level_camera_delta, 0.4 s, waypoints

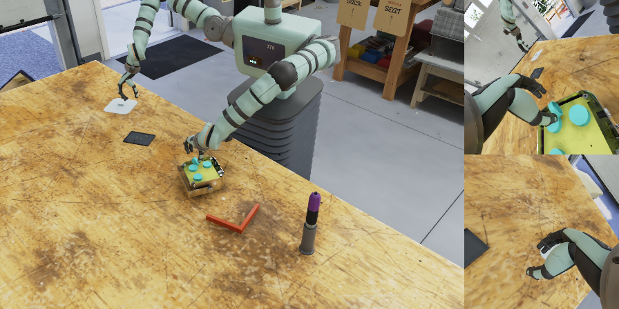R -439 913 1593, 27 94 -21, -93 31 21, 40, tips 13 13 105, 20 66 105, 5 66 105. L -137 931 1203, -10 99 14, 65 17 -74, 44, tips 13 -11 105, 20 -67 105, 6 -67 105. Base. Camera 1026, 0 61 79, 100 0 0

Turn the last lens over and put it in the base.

R500500500500500500499t500500500i500500500m500500500 L500525501500499500501t500500500i500500500m500500500 B500500500
